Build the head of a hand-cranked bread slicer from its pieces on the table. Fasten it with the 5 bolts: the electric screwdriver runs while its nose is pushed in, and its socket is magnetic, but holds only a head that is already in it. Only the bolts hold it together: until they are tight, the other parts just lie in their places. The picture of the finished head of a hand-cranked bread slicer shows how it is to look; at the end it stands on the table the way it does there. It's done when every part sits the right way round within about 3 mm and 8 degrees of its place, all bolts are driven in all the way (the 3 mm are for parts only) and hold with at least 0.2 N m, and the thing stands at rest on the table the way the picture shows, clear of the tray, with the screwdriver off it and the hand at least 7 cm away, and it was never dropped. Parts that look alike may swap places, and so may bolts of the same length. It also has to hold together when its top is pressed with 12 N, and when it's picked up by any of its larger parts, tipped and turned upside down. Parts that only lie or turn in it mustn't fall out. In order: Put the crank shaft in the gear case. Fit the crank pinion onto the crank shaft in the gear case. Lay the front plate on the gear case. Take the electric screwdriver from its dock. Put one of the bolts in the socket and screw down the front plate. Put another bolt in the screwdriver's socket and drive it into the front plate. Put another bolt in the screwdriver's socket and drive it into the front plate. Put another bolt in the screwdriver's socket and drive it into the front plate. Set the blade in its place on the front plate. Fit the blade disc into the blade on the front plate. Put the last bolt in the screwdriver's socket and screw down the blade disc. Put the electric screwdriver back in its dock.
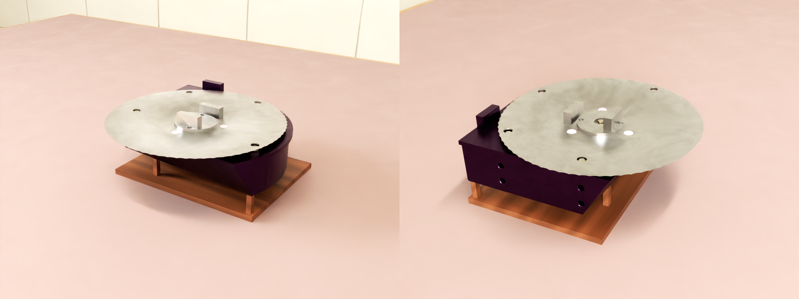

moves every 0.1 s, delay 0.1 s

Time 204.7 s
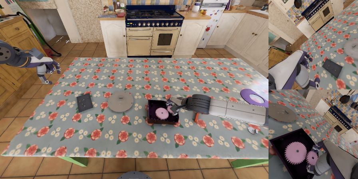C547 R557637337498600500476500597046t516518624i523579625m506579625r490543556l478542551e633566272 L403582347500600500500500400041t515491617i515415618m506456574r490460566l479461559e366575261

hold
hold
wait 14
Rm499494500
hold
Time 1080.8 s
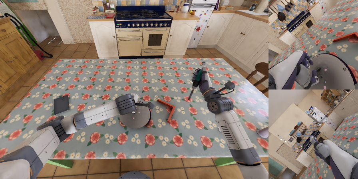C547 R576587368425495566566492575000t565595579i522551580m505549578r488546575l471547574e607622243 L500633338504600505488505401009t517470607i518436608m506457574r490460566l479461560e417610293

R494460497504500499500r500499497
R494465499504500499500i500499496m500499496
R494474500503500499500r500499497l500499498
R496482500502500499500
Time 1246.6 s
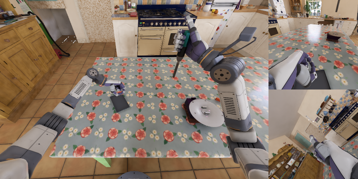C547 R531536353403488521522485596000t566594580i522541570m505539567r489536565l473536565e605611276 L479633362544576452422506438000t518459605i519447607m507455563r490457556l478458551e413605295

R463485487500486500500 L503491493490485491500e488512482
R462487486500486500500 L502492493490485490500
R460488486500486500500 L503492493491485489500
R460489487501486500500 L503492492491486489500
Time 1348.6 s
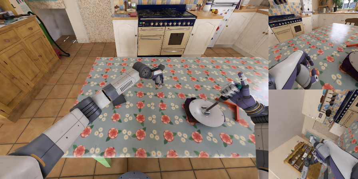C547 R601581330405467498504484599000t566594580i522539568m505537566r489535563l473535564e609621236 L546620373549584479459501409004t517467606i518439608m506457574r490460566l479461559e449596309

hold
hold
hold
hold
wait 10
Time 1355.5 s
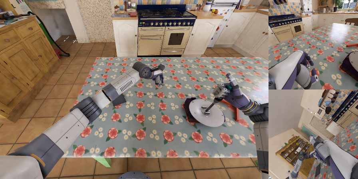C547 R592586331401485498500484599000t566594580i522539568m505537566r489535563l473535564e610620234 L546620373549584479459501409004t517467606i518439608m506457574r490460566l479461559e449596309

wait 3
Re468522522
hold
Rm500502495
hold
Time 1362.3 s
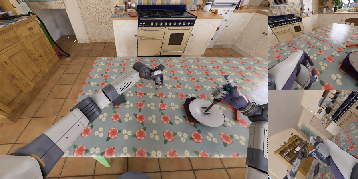C547 R591588330401488498500484599000t566594580i522539567m505537565r489535563l473535564e602626240 L546620373549584479459501409004t517467606i518439608m506457574r490460566l479461559e450596309

hold
hold
hold
R501505502
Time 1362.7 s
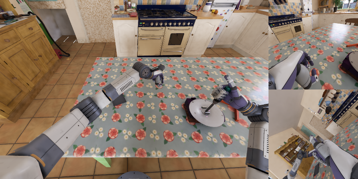C547 R592588330401488498500484599000t566594580i522539567m505537565r489534563l473535564e602626240 L546620373549584479459501409004t517467606i518439608m506457574r490460566l479461559e450596309

hold
R501505501
hold
R501505501
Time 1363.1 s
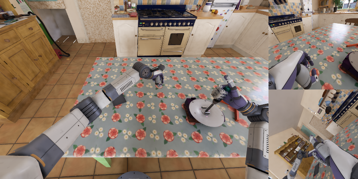C547 R591588331401488498500484599000t566594580i522539567m505537565r489534563l473535564e602626240 L546620373549584479459501409004t517467606i518439608m506457574r490460566l479461559e450596309

R501505501
hold
hold
R502505501
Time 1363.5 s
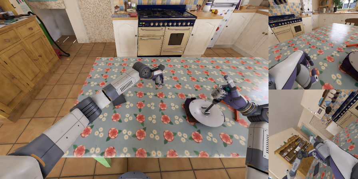C547 R591588331401488498500484599000t566594580i522539567m505537565r489534563l473535564e602626240 L546620373549584479459501409004t517467606i518439608m506457574r490460566l479461559e450596309

hold
R501505501
hold
hold
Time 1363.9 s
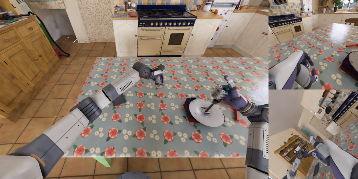C547 R591589330401488498500484599000t566594580i522539567m505537565r489534563l473535564e602626240 L546620373549584479459501409004t517467606i518439608m506457574r490460566l479461559e450596309

hold
hold
hold
hold
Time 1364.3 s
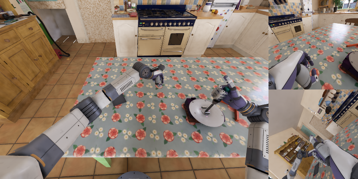C547 R591589330401488498500484599000t566594580i522539567m505537565r489534563l473535564e602626240 L546620373549584479459501409004t517467606i518439608m506457574r490460566l479461559e450596309

hold
hold
hold
hold
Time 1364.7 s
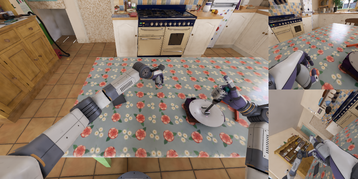C547 R591589330401488498500484599000t566594580i522539567m505537565r489534563l473535564e602626240 L546620373549584479459501409004t517467606i518439608m506457574r490460566l479461559e450596309

hold
Rm500502495
Ri500501495m500503494r499502495l499501497
R501504501i500501495
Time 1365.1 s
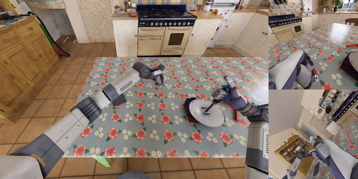C547 R591589330401488498500484599000t567594580i522538567m505536565r489534562l473534564e602626240 L546620373549584479459501409004t517467606i518439608m506457574r490460566l479461559e450596309

hold
Rr500502495
hold
R501501501l500501497
R501498501
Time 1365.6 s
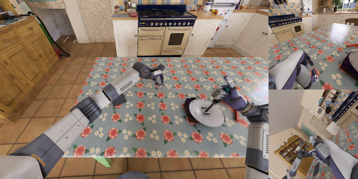C547 R591589331401488498500484599000t567594580i522538567m505536564r489534562l472534563e602626240 L546620373549584479459501409004t517467606i518439608m506457574r490460566l479461559e450596309

R501495500
R501492500
R501486500l500501497
R499481500
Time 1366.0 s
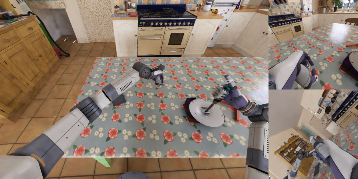C547 R591587330401487498500484599000t567594580i522538567m505536564r489533562l473534563e602626239 L546620373549584479459501409004t517467606i518439608m506457574r490460566l479461559e449596309

R499480500
R499480501
R500487501
R500495500
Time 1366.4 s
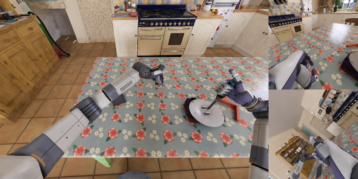C547 R591579331401487498500484599000t567594580i522538567m505536564r489533562l473534563e604624241 L546620373549584479459501409004t517467606i518439608m506457574r490460566l479461559e449596309

hold
hold
hold
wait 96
R500497500 L496499500
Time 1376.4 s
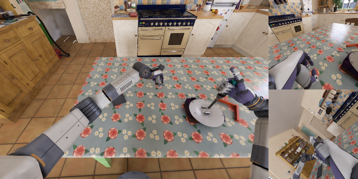C547 R591578331401486498500484599000t567594580i522538567m505536564r489533562l473534563e604624241 L546620373549584479459501409004t517467606i518439608m506457574r490460566l479461559e449596309

R500489501500501499500 L486496497501499501500
R499481503500504499500 L474492495501498503500
R498479507500509499500 L462487492501497504500
R498481511500514500500 L454484491502496505500
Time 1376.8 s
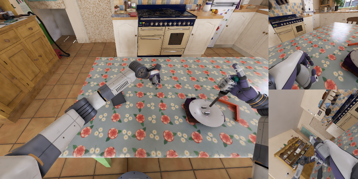C547 R591573332401487502504484599000t567594580i522538567m505536564r489533562l473534563e605623241 L538618372547586481461501408004t517467606i518439608m506457574r490460566l479461559e444597308

R499484515500518500500 L448485490502496506500e455498496
R499487517500520500500 L447487489502496506500
R498489519500521500500m500503494 L445487489501496506500
R497489519500521500500 L446486489501496506500
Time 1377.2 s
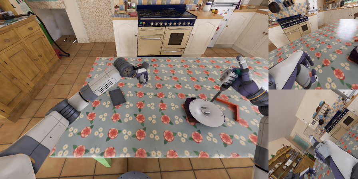C547 R591566340405487528530484594000t567594580i522538567m505536564r489533562l473533563e605624240 L516612368541590487468501405004t517467606i518439608m506457574r490460566l479461559e426597306

R497488519500521500500l500501497 L446484488501496506500
R497489518500520500500 L447484487501496506500
R497491514500516500500 L447485487501495506500e460487486
R498493509500511500500e504497500 L448487488501496506500
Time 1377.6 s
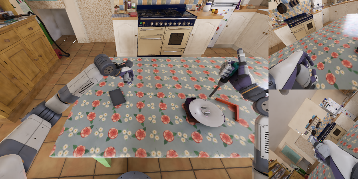C547 R590562348417486553555484582000t567594580i522538567m505536564r489533562l473533563e605623238 L494605363534594492474501403004t517467606i518439608m506457574r490460566l479461559e409595301

R499496505500506500500 L448486490501496506500
L447486491500496506500
L446486490500496507500
L447486489501496507500
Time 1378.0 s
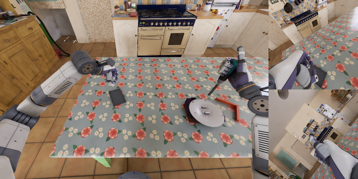C547 R590561351421486559561484578000t567594580i522538567m505536564r489533561l473533563e606623238 L471600358527596495480500402004t517467606i518439608m506457574r490460566l479461559e393589294

L446485487501495506500
R500499499499500499500 L447484487501495506500
L447485488500496506500
L448485489500496506500
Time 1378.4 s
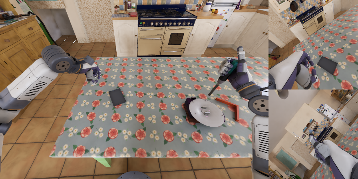C547 R590561350421486559561485578000t567594580i522538567m505536564r489533561l473533563e606623238 L448594353518598498487501401004t517467606i518439608m506457574r490460566l479461559e380582283

L447485489500495506500
L447484490500495507500
L448485491500496507500
L450485492500496506500
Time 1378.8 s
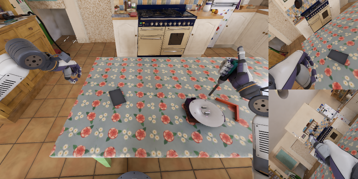C547 R590561350421486559561485578000t567594580i522538567m505536564r489533561l473533563e606623238 L426587349509600499494500400004t517467606i518439608m506457574r490460566l479461559e369574270

L452486492500496505500
L458487493500496505500
L467491494500497504500
L478495496500498503500
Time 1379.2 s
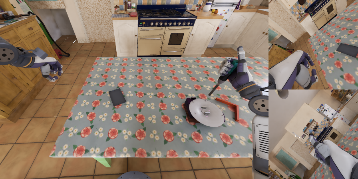C547 R590561350421486559561485578000t567594580i522538567m505536564r489533561l473533563e606623238 L406581346501600500500500400004t517467606i518439608m506457574r490460566l479461559e363566259

L490499498
L497500500
hold
hold
hold
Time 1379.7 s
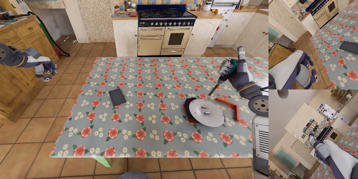C547 R590561350421486559561485578000t567594580i522538567m505536564r489533561l473533563e606623238 L402581345500600500501500400004t517467606i518439608m506457574r490460566l479461559e362564255

hold
B500498500
B500495500
R500500500 B500490500
B500485500
B500480500
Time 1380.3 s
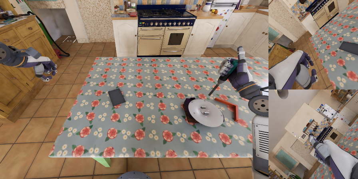C547 R590561350421487560561485578000t567594580i522538567m505536564r489533561l473533563e607623238 L402581345500600500501500400004t517467606i518439608m506457574r490460566l479461559e362564255

B500475500
B500470500
B500465500
B500462500
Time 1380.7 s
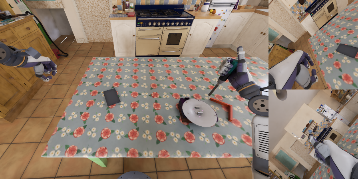C547 R590561350421487560561485578000t567594580i522538567m505536564r489533561l473533563e607623238 L402581345500600500500500400004t517467606i518439608m506457574r490460566l479461559e362564255

B500458501
B500454501
B500449500
B500446500
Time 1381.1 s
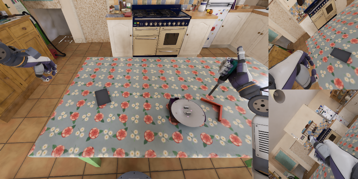C547 R590561350421487560561485578000t567594580i522538567m505536564r489533561l473533563e607623238 L402581345500600500501500400004t517467606i518439608m506457574r490460566l479461559e362564255

B500444500
B500440501
B500436501
B500434501
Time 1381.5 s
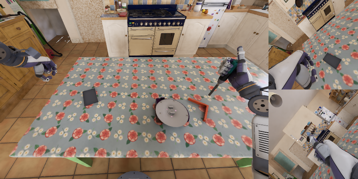C547 R590561350421487559561485578000t567594580i522538567m505536564r489533561l473533563e606623238 L402581345500600500501500400004t517467606i518439608m506457574r490460566l479461559e362564255

B500432500
B500429500
B500427500
B500427501
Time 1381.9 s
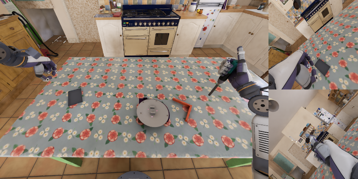C547 R590561350421487560561485578000t567594580i522538567m505536564r489533561l473533563e606623238 L402581345500600500501500400004t517467606i518439608m506457574r490460566l479461559e362564255

B499426501
B499425500
B500425500
B500425501
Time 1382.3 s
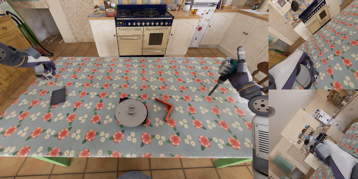C547 R590561350421487559561485578000t567594580i522538567m505536564r489533561l473533563e606623238 L402581345500600500501500400004t517467606i518439608m506457574r490460566l479461559e362564255

B500424501
B500424500
B499426500
B499426501
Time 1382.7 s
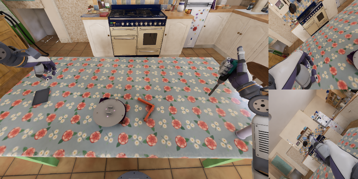C547 R590561350421486559561485578000t567594580i522538567m505536564r489533561l473533563e606623238 L402581345499600500501500400004t517467606i518439608m506457574r490460566l479461559e362564255

B500428501
B500430500
B499433500
B499434500
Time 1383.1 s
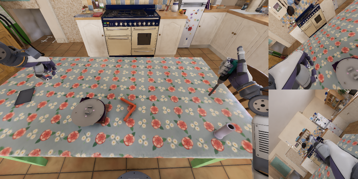C547 R590561350421486559561485578000t567594580i522538567m505536564r489533561l473533563e606623238 L402581345499600500501500400004t517467606i518439608m506457574r490460566l479461559e362564255

B500436501
B500440501
B499443500
B499446500
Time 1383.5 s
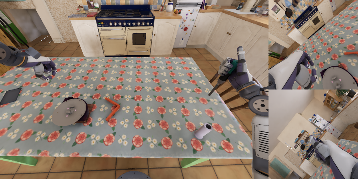C547 R590561350421486559561485578000t567594580i522538567m505536564r489533561l473533563e606623238 L402581345499600500501500400004t517467606i518439608m506457574r490460566l479461559e361564255

B500449500
B500454501
B499458500
B500462500
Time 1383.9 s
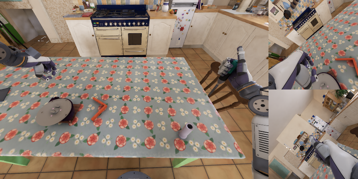C547 R590561350421486559561485578000t567594580i522538567m505536564r489533561l473533563e606623238 L402581345499600500501500400004t517467606i518439608m506457574r490460566l479461559e361564255

B500466500
B499471501
B500475500
B500480500
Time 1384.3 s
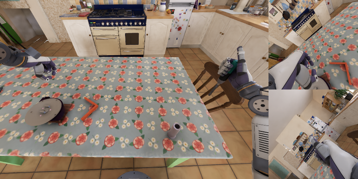C547 R590561350421486559561485578000t567594580i522538567m505536564r489533561l473533563e606623238 L402581345499600500501500400004t517467606i518439608m506457574r490460566l479461559e362564255

B500484500
B500489500
L499500500 B500494500
B500502500
